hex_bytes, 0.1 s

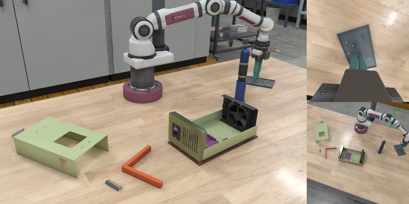R 485 557 1412, -3 100 3, -75 0 -67, 6. Camera 583, 0 44 90, 100 0 0

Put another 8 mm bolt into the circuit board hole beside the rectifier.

8058028297FE7FE7C5FFF
